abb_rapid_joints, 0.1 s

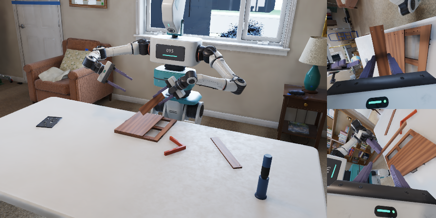R joints 79 52 -78 80 -37 86 -15, 448 -147 237, -31 82 -48, 48 -30 -82, 68. L joints 49 49 -53 115 -82 63 -128, 408 38 160, 1 -77 -64, -1 64 -77, 44. Torso joints 327. Base. Camera 1922 715 767, -86 -36 -37, -40 92 3
T_ROB_R: MoveAbsJ [78.5,52.3,-77.6,79.9,-36.7,86.0,-15.5], vmax, fine, tool0;
T_ROB_R: g_MoveTo 67.9;
T_ROB_L: MoveAbsJ [49.2,49.2,-52.6,115.2,-82.2,62.7,-128.4], vmax, fine, tool0;
T_ROB_L: g_MoveTo 43.9;
Set_torso [326.8];
Set_base [0.0,0.0,0.0];

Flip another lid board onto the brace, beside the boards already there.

T_ROB_R: MoveAbsJ [83.2,53.0,-78.1,81.6,-44.4,92.7,-19.8], vmax, fine, tool0;
T_ROB_L: MoveAbsJ [57.9,43.9,-59.7,113.4,-92.0,73.4,-118.7], vmax, fine, tool0;
T_ROB_L: g_MoveTo 30.6;
